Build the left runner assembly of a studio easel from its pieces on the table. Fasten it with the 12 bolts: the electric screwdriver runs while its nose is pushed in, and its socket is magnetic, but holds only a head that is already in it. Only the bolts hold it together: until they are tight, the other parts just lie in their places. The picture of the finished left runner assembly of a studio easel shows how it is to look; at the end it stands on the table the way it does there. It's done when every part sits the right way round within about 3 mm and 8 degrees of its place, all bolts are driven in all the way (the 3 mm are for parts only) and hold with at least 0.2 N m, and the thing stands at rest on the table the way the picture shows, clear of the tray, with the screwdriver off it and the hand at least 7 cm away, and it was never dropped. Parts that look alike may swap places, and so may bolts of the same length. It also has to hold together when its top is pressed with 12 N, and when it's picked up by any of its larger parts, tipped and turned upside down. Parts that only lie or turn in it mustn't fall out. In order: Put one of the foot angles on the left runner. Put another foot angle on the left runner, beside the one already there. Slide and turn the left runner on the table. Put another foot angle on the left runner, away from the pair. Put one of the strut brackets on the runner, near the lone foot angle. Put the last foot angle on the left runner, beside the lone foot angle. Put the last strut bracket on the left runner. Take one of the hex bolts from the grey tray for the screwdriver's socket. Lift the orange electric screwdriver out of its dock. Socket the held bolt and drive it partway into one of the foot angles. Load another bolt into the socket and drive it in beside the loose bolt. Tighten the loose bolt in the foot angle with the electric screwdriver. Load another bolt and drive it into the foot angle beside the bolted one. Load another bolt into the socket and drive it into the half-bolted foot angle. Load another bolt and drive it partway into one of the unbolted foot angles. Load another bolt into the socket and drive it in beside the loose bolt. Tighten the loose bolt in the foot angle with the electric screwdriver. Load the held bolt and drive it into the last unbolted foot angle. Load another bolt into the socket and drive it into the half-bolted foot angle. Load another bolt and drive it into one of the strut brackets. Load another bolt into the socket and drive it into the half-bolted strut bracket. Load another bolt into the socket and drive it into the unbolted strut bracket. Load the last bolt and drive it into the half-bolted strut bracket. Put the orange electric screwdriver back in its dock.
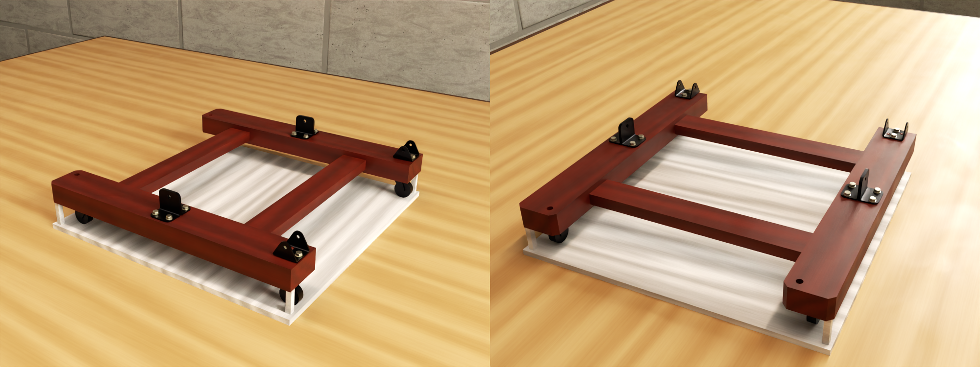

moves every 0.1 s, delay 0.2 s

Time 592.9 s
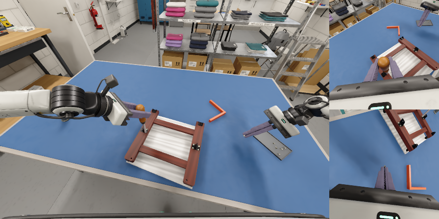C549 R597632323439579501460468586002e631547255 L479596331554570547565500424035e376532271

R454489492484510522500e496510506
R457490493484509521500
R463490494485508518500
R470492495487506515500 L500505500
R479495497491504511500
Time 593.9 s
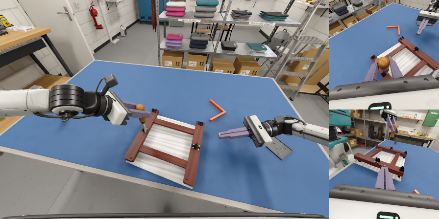C549 R562623317405531499500500600002e628556258 L479596331554570546566500424035e376532271

L500506500
hold
hold
hold
hold
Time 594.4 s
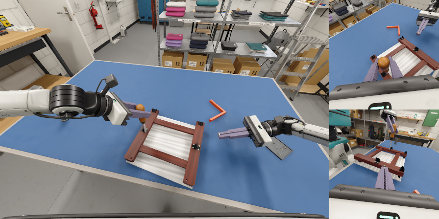C549 R562623317405531499499501600002e628556258 L479596331554570547566500424035e376532271

hold
hold
L500506500
hold
hold
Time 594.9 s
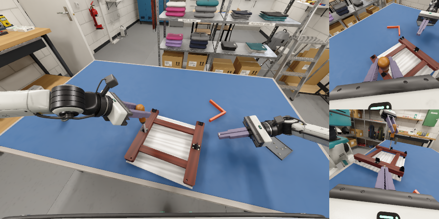C549 R562623317405531499499501600002e628556258 L479596331554570547566500425035e376532271

hold
L500505501500499500500
L499501501500498500500
L499496501500497500500
L499494501
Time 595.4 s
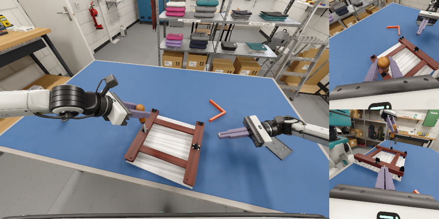C549 R562623317405531499499501600002e628556258 L479596332553570547566500425035e376532271

L500492501500499500500
L500485500e500490499
L500483500
L500486500
L500490500
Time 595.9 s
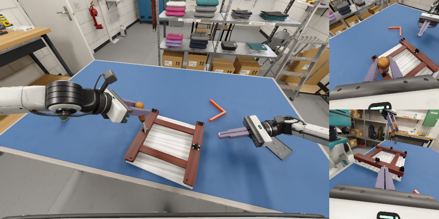C549 R562623317405531499499501600002e628556258 L479592331552571548568500427035e376530271

hold
hold
hold
hold
hold
hold
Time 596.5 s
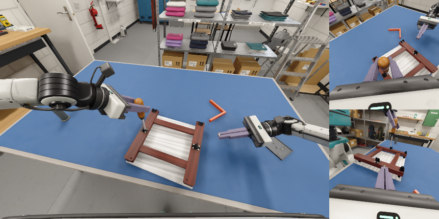C549 R562623317405531499499501600002e628556258 L479588332552570548568500427035e376528270

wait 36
L501500501
L502502505
L503505508
L503508509
L503509507
L501508503
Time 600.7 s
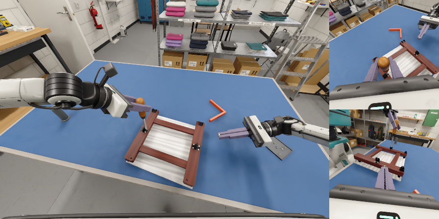C549 R562623317405531499499501600002e628556258 L480590334552570548568500427035e377529272

L500505501
hold
hold
hold
hold
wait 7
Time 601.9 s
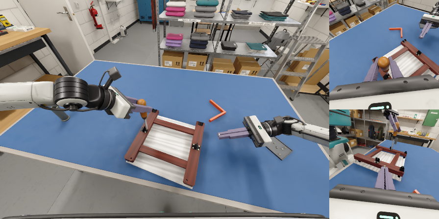C549 R562623317405531499499501600002e628556258 L481593336552570548568500427035e379531273

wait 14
L500500499
L500502499
L500503500
L500503500
hold
L500501499
hold
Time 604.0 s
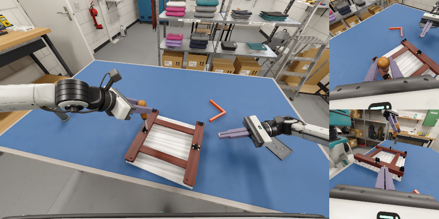C549 R562623317405531499499501600002e628556258 L481594335552570548568500427035e379531274

hold
hold
hold
hold
hold
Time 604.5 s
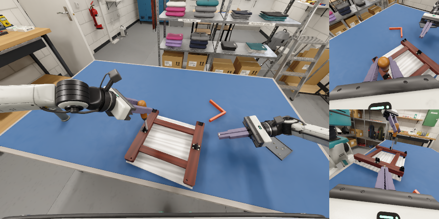C549 R562623317405531499499501600002e628556258 L481594335552570548568500427035e378532274

L500500500
hold
hold
hold
hold
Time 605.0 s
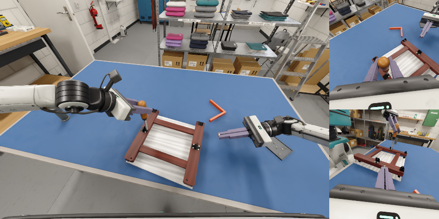C549 R562623317405531499499501600002e628556258 L481595335552570548568500427035e378532274

hold
hold
hold
hold
hold
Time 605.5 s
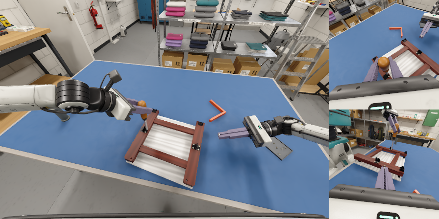C549 R562623317405531499499501600002e628556258 L481595335552570548568500427035e378532274

hold
hold
hold
hold
hold
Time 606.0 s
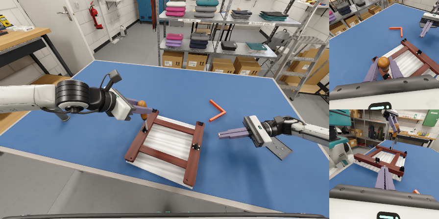C549 R562623317405531499499501600002e628556258 L481595335552570548568500427035e378532274

hold
hold
hold
hold
hold
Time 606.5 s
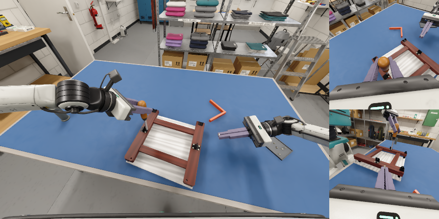C549 R562623317405531499499501600002e628556258 L481595335552570548568500427035e378532274

L500500500
L500501500
L500503500
L500505500
L500507500
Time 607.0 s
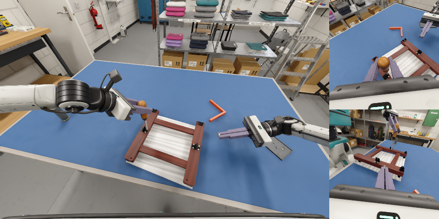C549 R562623317405531499499501600002e628556258 L481595335552570548568500427035e379532274

L500507500
L500507500
hold
hold
hold
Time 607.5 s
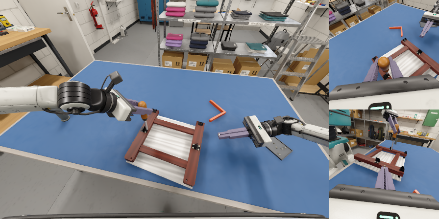C549 R562623317405531499499501600002e628556258 L481596336552570548568500427035e379532274

hold
hold
hold
hold
hold
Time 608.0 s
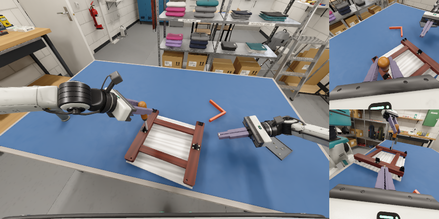C549 R562623317405531499499501600002e628556258 L481596336552570548568500427035e379532274

hold
hold
L499506500
hold
hold
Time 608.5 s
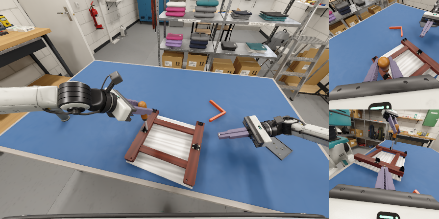C549 R562623317405531499499501600002e628556258 L481596336552570548568500427035e379532274

hold
hold
hold
hold
hold
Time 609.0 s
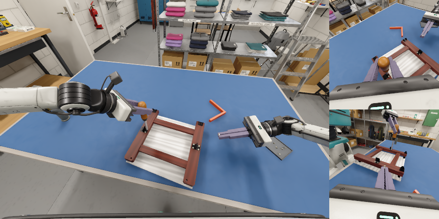C549 R562623317405531499499501600002e628556258 L480596336552570549568500427035e379533274

hold
L500506500
hold
L499505500
L499501500500498500500
L499497500500496500500
L499495500
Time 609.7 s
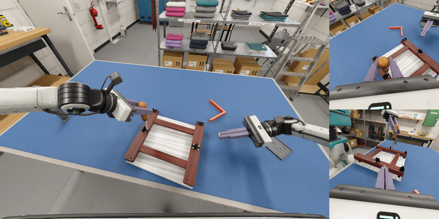C549 R562623317405531499499501600002e628556258 L481596336552570548568500427035e379533274

L500493500
L500486500
L500483499e500488499
L500486500
L500491500
